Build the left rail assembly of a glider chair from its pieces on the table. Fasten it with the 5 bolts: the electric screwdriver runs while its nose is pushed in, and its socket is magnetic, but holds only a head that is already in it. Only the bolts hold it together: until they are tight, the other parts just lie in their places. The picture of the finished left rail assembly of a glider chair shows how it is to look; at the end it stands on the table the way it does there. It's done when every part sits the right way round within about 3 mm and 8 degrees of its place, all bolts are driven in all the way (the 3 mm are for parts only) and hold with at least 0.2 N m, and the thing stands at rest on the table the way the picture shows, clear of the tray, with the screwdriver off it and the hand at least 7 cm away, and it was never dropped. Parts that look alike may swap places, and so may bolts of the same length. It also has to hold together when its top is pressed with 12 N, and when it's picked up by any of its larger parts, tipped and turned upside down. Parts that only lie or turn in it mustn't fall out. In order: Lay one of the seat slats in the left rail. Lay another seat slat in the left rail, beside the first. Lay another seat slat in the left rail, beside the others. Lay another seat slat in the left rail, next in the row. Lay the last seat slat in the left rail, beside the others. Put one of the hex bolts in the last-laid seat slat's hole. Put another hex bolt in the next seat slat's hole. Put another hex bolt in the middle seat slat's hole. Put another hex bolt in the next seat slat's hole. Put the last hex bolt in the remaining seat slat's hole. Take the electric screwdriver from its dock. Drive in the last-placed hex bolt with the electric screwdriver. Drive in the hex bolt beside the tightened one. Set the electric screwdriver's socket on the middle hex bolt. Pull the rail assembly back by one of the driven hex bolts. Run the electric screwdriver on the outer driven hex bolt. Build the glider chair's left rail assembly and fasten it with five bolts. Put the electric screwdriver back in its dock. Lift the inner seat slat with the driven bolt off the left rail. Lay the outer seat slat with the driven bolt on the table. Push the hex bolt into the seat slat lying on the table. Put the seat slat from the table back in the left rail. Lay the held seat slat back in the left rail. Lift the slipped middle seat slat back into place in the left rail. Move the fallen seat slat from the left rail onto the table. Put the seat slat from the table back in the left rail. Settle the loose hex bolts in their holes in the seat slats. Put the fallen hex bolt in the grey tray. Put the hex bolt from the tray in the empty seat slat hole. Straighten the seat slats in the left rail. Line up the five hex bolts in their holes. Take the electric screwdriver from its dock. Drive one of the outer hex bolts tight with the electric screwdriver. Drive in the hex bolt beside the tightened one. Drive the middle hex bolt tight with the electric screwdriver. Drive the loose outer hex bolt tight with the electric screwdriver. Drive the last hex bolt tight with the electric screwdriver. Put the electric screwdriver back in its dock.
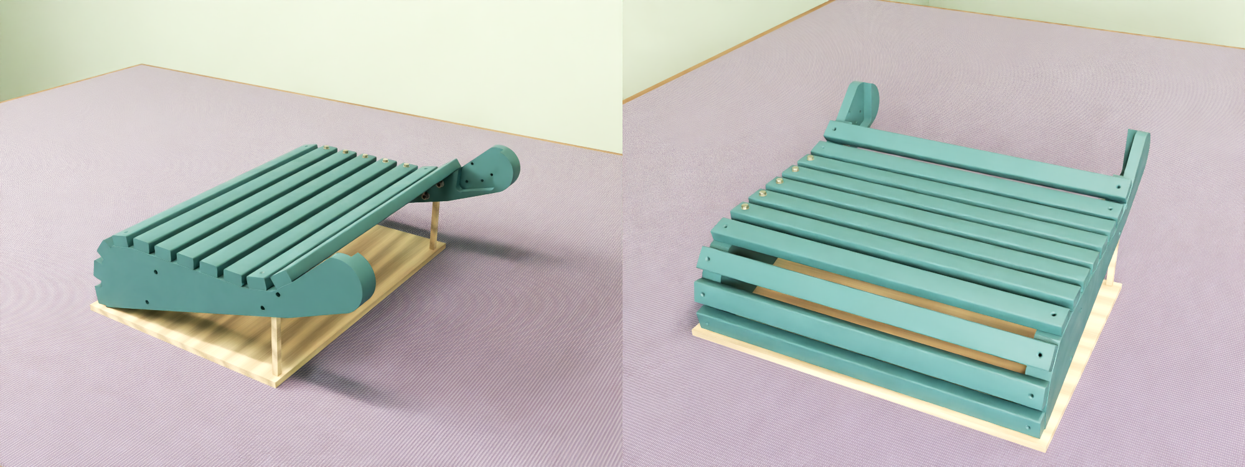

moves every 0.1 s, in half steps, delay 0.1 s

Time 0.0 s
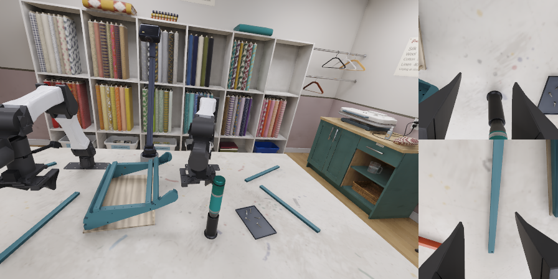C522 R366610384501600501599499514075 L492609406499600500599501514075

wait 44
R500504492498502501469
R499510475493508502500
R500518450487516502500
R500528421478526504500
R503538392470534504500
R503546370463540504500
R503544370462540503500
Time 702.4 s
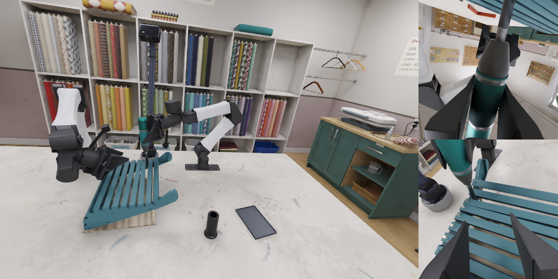C522 R419595427568549554565494424062 L427584446427517434566498425037

hold
hold
hold
hold
hold
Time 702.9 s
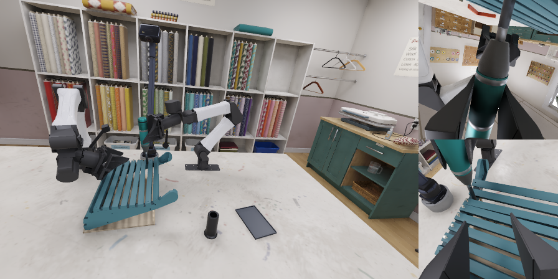C522 R419595427568549554565494424062 L427584446427517434567498425037

hold
hold
hold
hold
hold
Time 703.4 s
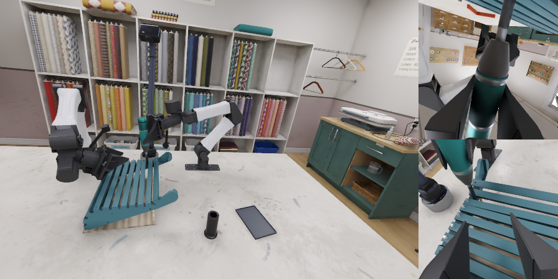C522 R419595427568549554565494424062 L427584446427517434567498426037

hold
hold
hold
hold
hold
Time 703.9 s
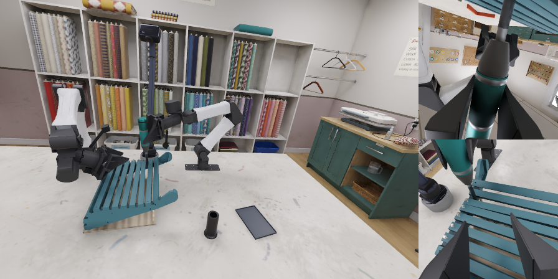C522 R419595427568549554565494424062 L427584446427517434567498426037

hold
hold
hold
hold
hold
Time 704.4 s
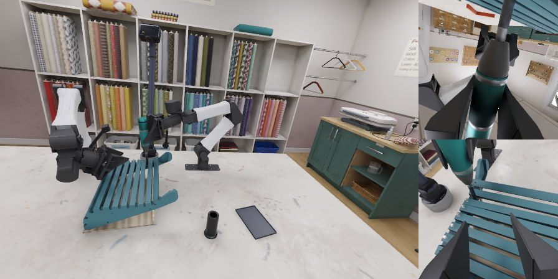C522 R419595427568549554565494424062 L427584446427517434567498426037

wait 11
L511564514513504477500
L506548508511502484500
L501526504510502493500
L495500503507500504500
L489470503504502516500
L485442502500502527500
L482414503498502537500
L480386503495502546500
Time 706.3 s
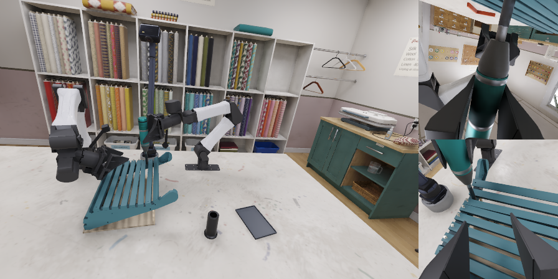C522 R419595427568549554565494424062 L427583445427516433568499426037

L480370505493502552500
L480368505
L480378505494502548500
L480398505494502542500
L482410505495502538500
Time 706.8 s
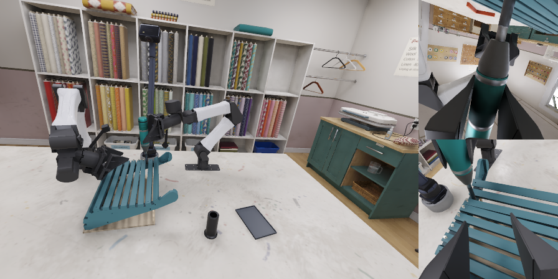C522 R419595427568549554565494424062 L427582445428516433568500427037

L482412505
hold
hold
hold
hold
hold
hold
hold
hold
hold
hold
hold
hold
L480412505494504536500
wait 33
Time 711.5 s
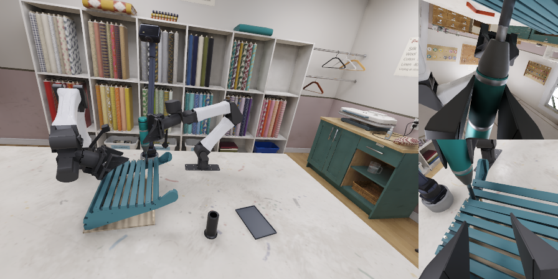C522 R419595427568549554565494424062 L427583446428516433568501427037

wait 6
L482408503
L483394501491502539500
L484382499486500540500
L483378501486500542500
L482374503485502544500
L480372505485502545500
L479370506
L479366506486504548500
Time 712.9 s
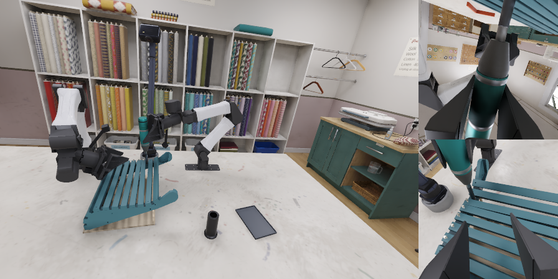C522 R419595427568549554565494424062 L427582446428516433568500427037

L477364508485504550500
hold
L480370505486504548500
L480388505488504542500
L480404503489504538500
L480408503491504537500
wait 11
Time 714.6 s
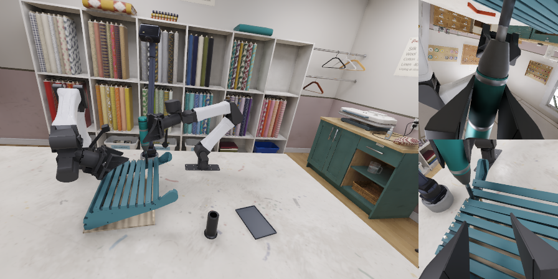C522 R419595427568549554565494424062 L427582447427516433568500426037

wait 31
L481400501491502539500
L486388498490500541500
L487382496489500545500
L487378496491500545500
L486374498490500547500
L484372497490500549500
L484368499491500552500
L484366499
L484364499490500553500
hold
L484376497492500550500
L484396497492500541500
L484406497493500540500
L484406497
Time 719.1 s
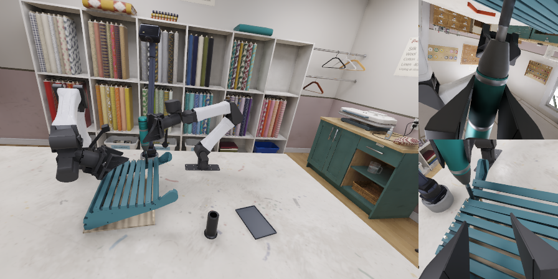C522 R419595427568549554565494424062 L427582446428515433568500427037

hold
L484406497
hold
hold
hold
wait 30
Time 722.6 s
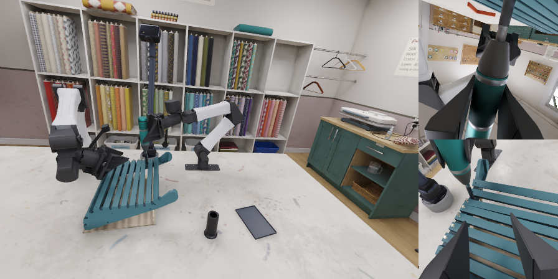C522 R419595427568549554565494424062 L427582446428516433568500427037

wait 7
L484404497
L486394498490500541500
L486382498488500542500
L485376500
L485372500485500544500
L485368500486500546500
L483364501486500548500
L483362501
L482360503485502550500
hold
L483362501
L483380501487502544500
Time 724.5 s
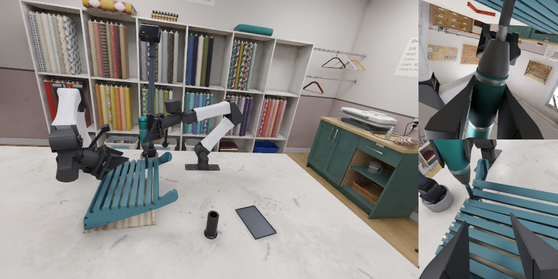C522 R419595427568549554565494424062 L427582447428515433568500427037

L483398501489502538500
L483402501
L483402501489502536500
hold
hold
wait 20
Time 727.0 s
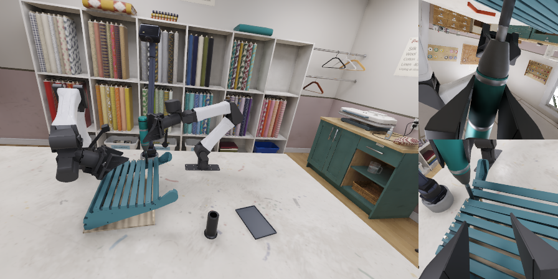C522 R419595427568549554565494424062 L427582447428515433568500427037

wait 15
L484400499
L482396497491500539500
L481392494
L481388494492498541500
L480384496491500543500
L478382496491500545500
L478378496490500547500
L476374497492500550500
L476372497
hold
L478378496492500548500
L482392497491500543500
L484402497493500540500
L484404497
hold
hold
hold
hold
hold
hold
hold
hold
hold
hold
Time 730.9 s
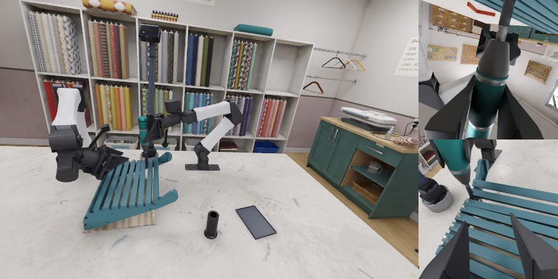C522 R419595427568549554565494424062 L427582446428515432569500427037

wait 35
L484400497491500539500
L482394497489500538500
L482390497
L480386498488500540500
L480382498488500542500
L480378498487500544500
L477374500
L477372500486500546500
L477370500486500548500
hold
L478380498487500544500
L482394499488502540500
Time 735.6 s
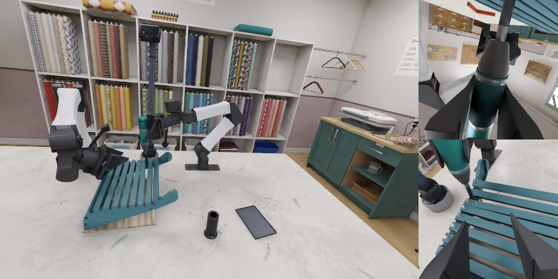C522 R419595427568549554565494424062 L427582447428515432568500427037

L482400499489502538500
L482402499
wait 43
L482400497
L482396497491500539500
L481390494490500541500
L481386494491500543500
L481382494491500545500
L480378496490500547500
L478374496
L478370498490500549500
L478366496489500551500
hold
L478370496
L480384496491500545500
L485396495492500541500
L485398495
hold
hold
hold
hold
hold
hold
hold
hold
hold
hold
hold
hold
hold
hold
hold
hold
hold
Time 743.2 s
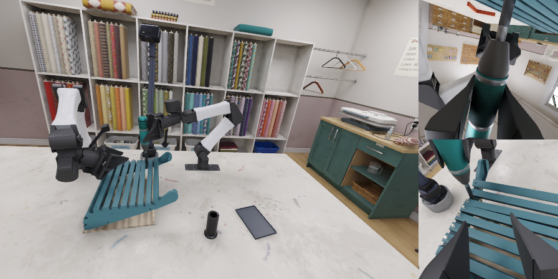C522 R419595427568549554565494424062 L427582447428515432569500427037

hold
hold
hold
hold
hold
hold
hold
hold
hold
hold
hold
hold
hold
hold
hold
hold
hold
hold
hold
hold
hold
hold
hold
hold
hold
hold
L484396497
L483392495490500541500
L481388494
L481384494491500543500
L481380494491500545500
L479376494490500547500
L479370494490500549500
L478366496491500552500
L478364496490500553500
hold
L480370496489500551500
L482384497491500545500
L482394497491500543500
hold
hold
hold
L485394495
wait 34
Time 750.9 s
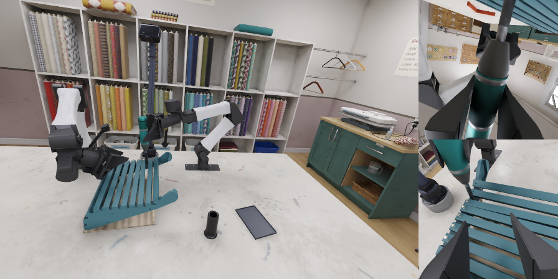C522 R419595427568548554565494424062 L427582447428515432569500428037

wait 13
L484396497492500541500
L489398495491500537500
L496400493489500530500
L498400493
L498398493
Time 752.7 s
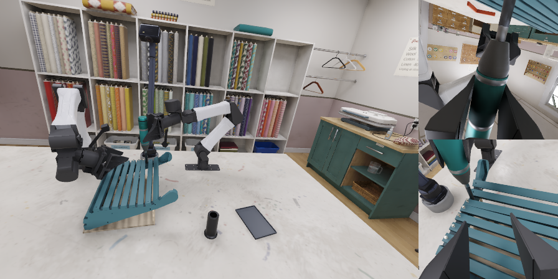C522 R419595427568548554565494424062 L427582446428515432569500428037

L498394493
L497390495
hold
L495390494488498534500
L495398494
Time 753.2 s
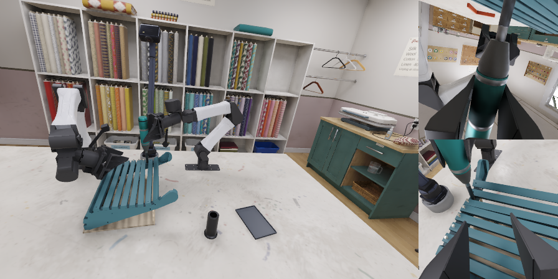C522 R419594427568548554565494424062 L428582446428516432569500427037

L493408496
L493410496
hold
hold
hold
L493410494490496535500
hold
hold
hold
L494410492
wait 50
L495404494489498536500
L499396498489498538500
L502388501488500540500
L506380502488500542500
L510376503487500544500
L512374503486500546500
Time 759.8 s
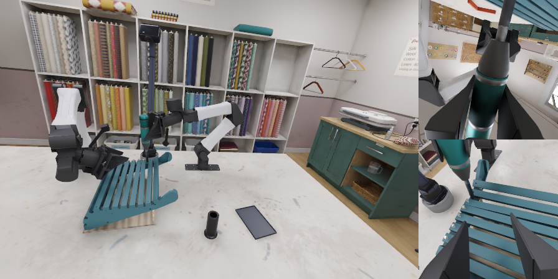C522 R419594427568548554565494424062 L428580447428514432569501427037

L513372504486500546500
L517370505486500548500
L515376505
L512384503488500542500
hold
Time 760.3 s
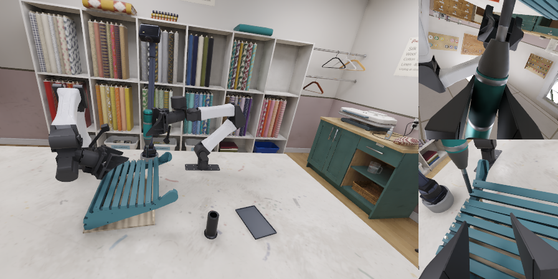C522 R419594427568548554565494424062 L431574447427507432569504427037

hold
hold
hold
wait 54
R501488504501500496460
R502492507492496498460 L510392488487496536500
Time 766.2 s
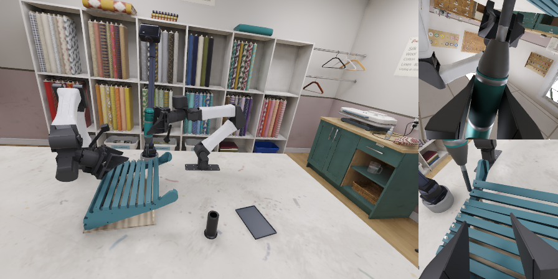C522 R419594427569548554565494424062 L431573448427505432568505427037

R505496512482488499463 L522374473484490541500
R508500521471478498500 L546358449481478544500
R511504533461468499500 L574344426478466548500
R513506539451458498500 L603334413473456548500
R513506539445454496500 L624330411471448548500
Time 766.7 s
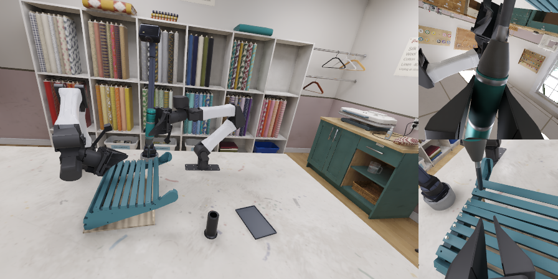C522 R420595430565551557570491429016 L436571441434504425575505434037

R510508538441452495500 L637350417472446544500
R508510536440452497500 L643380425474444538500
R505514533440450497500 L646400437475444534500
R504514530441450495500 L644410449473446534500
R502514528441450495500 L627416465472454531500
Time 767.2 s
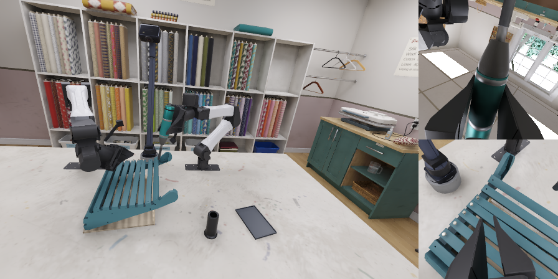C522 R422597438551564557584476452016 L458562426461494408591509460037

R501516525442450493500 L604420479472464531500
R501514523442450493500 L572428490473476528500
R502512521442450493500
R503510518442450491500
R504508514442450491500
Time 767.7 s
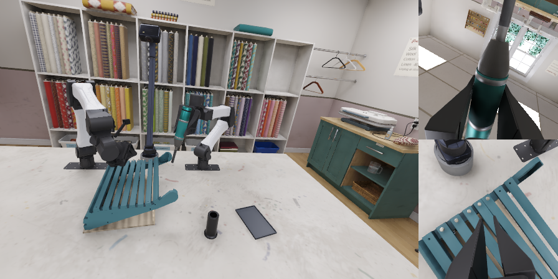C522 R423600444538577552593467482016 L473561421480491402597512479037

R503506509442450491500
R504506507443450489500
R505504504443450489500 L506426508
R508502502443450489500
R511498499443450487500
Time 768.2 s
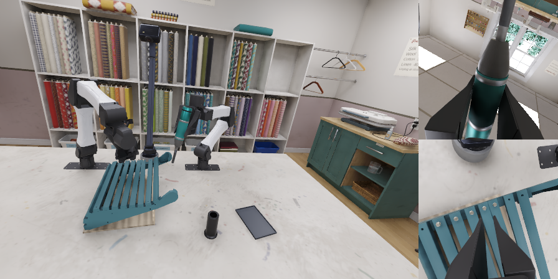C522 R423602448527587541592464514016 L473561421480491402597512479037

R515496498443450487500
R516492496444450486500
R518490495444450486500
R521486494444450484500
R521482492444452484500
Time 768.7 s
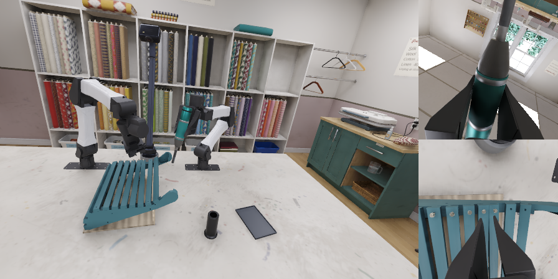C522 R424603451522594526583468546016 L473561421480491402597512479037

R524478490444452484500
R526476491444452484500
R528472491444452484500
R529470492445452482500
R529482492451456488500
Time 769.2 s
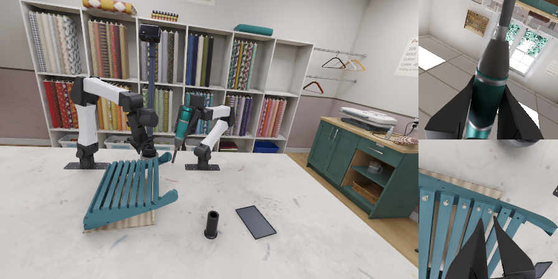C522 R427603453521597508567479572016 L473561421480491402597512479037

R530496490460462494500
R527512485468472501500
R524524482479480506500
R522532483487488509500
R519536485493492510500
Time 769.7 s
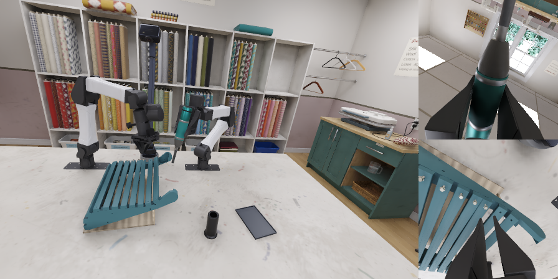C522 R429603453522598496552492585016 L473561421480491402597512479037

R515528490
hold
hold
hold
hold
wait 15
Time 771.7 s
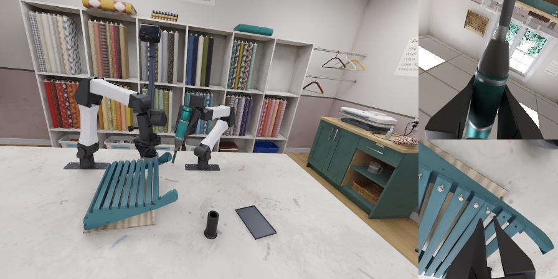C522 R430607452517598495551495586016 L473561421480491402597512479037

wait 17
R509502497498496499500
R504498501502492499500
R501498502504490499500
R501498504505488497500
R503498505505488497500
hold
R503498505
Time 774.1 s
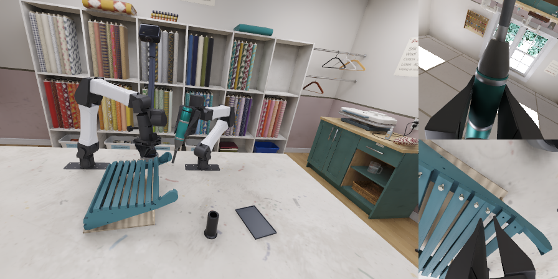C522 R430607452518598496549494587016 L473561421480491402597512479037

hold
hold
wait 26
R502506501501498502500
R501516498502500507500
R501524498502500509500
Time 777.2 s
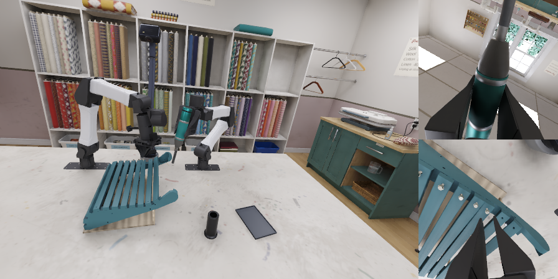C522 R430607453518598497547494588016 L473561421480491402597512479037

R501530498503500511500
R501534498502500513500
R502534499502500513500
R502528499
hold
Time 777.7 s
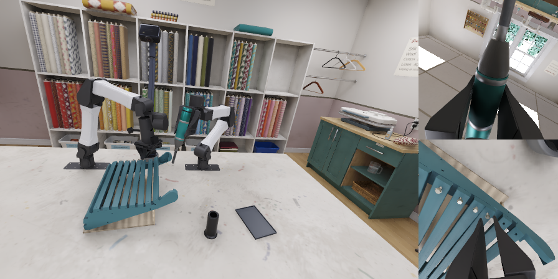C522 R430610453513599498547495588016 L473561421481491402597512479037

hold
hold
R501508498501500502484
hold
hold
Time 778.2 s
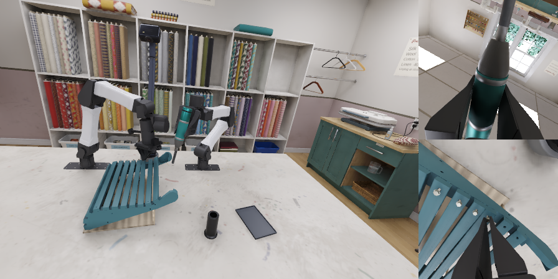C522 R430612453512599499547496588006 L473561421481491402597512479037

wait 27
R502506499
R502496499501500498500
R502486499499500496500
R502480499498500493500
hold
R502480499
hold
hold
hold
hold
hold
hold
hold
hold
hold
R502480499498500493500
hold
hold
hold
hold
hold
hold
hold
hold
hold
hold
hold
hold
hold
hold
hold
hold
hold
hold
R502484499
R505492497501504498500
R509498498501508502500
R513500500501510502500
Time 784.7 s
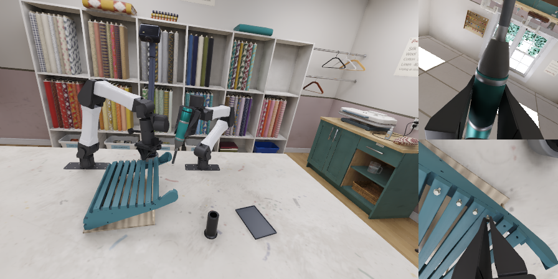C522 R430611453512599498547495588006 L473562421481491402597512480037

R516498501503514503500
R518498501503514505500
R518498501503514505500
hold
R510498501501510502500
